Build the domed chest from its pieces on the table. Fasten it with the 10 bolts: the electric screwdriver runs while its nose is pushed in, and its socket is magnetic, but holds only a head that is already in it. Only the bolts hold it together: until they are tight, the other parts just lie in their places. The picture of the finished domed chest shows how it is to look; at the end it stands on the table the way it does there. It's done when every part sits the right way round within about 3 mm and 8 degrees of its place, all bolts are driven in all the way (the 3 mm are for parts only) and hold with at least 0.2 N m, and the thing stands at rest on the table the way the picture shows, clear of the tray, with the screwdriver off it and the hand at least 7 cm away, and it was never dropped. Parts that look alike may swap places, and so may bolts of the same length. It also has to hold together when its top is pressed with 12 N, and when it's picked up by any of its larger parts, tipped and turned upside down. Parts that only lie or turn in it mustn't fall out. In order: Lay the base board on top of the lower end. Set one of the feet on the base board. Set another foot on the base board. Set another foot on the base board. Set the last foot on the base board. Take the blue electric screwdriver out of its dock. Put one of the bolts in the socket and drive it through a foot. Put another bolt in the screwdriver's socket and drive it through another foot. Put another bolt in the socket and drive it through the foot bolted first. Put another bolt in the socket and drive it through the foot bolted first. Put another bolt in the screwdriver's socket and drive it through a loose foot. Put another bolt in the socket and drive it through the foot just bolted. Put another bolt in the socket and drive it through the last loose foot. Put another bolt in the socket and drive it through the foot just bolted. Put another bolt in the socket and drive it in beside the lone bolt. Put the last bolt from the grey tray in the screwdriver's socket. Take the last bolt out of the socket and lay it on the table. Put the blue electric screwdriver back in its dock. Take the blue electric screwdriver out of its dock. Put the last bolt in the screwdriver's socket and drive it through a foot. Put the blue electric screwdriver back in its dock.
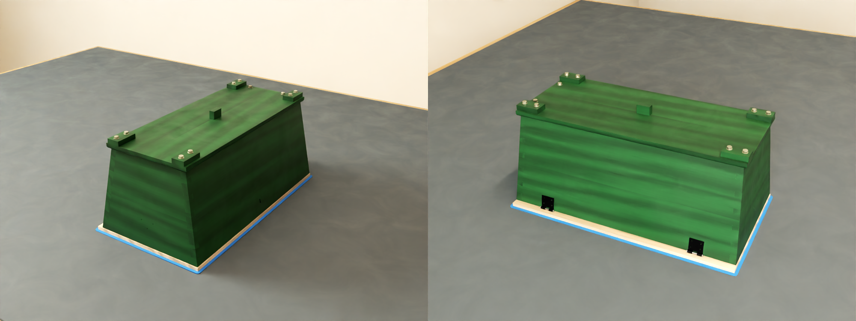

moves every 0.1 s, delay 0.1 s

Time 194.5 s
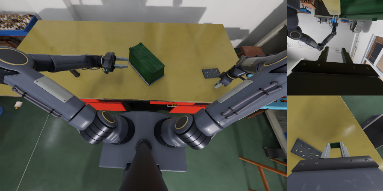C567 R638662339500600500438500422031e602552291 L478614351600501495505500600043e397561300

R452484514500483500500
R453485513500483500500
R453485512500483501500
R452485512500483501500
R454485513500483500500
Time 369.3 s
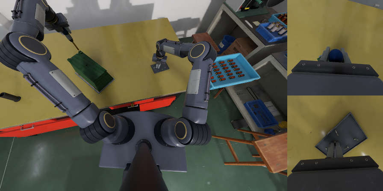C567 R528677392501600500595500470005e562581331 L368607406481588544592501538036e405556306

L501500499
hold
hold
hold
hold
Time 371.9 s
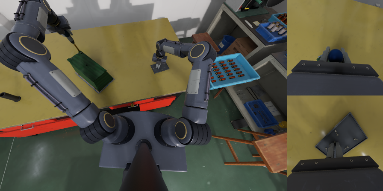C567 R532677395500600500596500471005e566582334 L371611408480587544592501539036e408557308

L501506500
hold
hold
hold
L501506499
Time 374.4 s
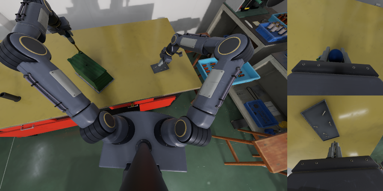C567 R530656383460592500499500400002e581565321 L371612408480587544592501539036e408557309

R500486485481537514500
R499486485478537514500
R499486486476535514500 L501507499
R500486486474534515500
R500486486473533515500
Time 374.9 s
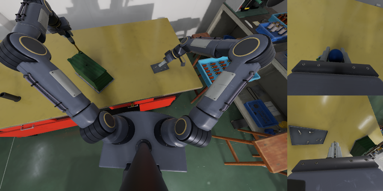C567 R530648376438579501442455433002e588560314 L371612408480587544592501540035e408557308

R500486485471531515500
R500485485469529515500
R500485485468527514500
R500484485467526515500
R500485485465524515500 L501508500
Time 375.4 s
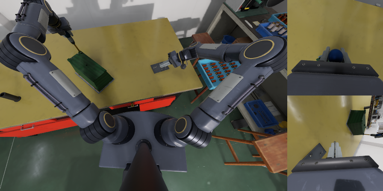C567 R530640368420560502441420508002e594558308 L371612408480587545592501539035e408557308

R500485486464522515500
R499485486463520515500
R499485486461518515500
R499485486461516515500
R499485486459515516500
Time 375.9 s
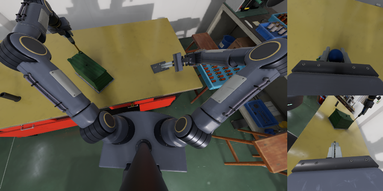C567 R530632361407537502478441578002e596557305 L371612408480587544592501539035e408557309

R497486487461512515500
R492487489467509513500
R489491492475506509500
R489495495484504506500
R491498497492502503500
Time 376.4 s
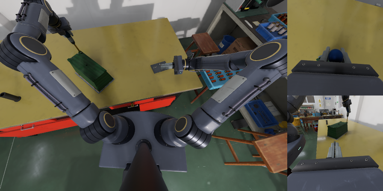C567 R527626355401516503503496600002e597557304 L371612408480587544592501539035e408557309

R495499498
hold
hold
hold
hold
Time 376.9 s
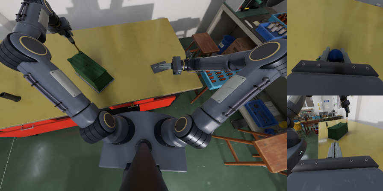C567 R525626355401515504504500600002e597557304 L371612408480587544592501539035e408557309

hold
hold
hold
hold
hold
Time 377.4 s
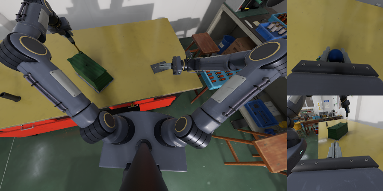C567 R525626355401515504504500600002e597557304 L371612408480587544592501539035e408557309

hold
hold
L501506499
L501499499
L503489498
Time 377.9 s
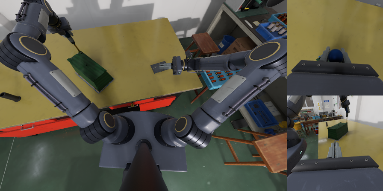C567 R525626355401515504504500600002e597557304 L371612408480587544592501539035e408557309

L510477496500501499500
L520465493500502499500
L531467488500502499500
L542478485500503500500
L547487483500504500500
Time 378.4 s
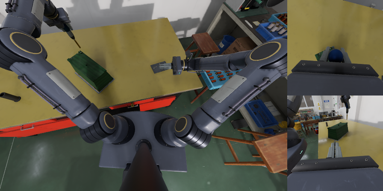C567 R525626354401515504504500600002e597557304 L381600405482588545593500537035e412551304

L550492481499504500500
L551494481499504500500
L551494481500504500500
L553493481500505499500
L552492482500505499500
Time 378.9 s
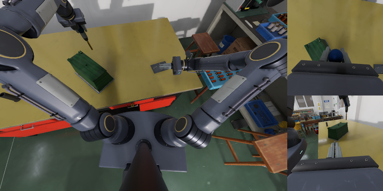C567 R525626355401515504504500600002e597557304 L409596395485588546596501529035e419539292

L552492483500504500500
L550493483499504500500
L548493483499504499500
L549493483500504500500
L550494483500504500500
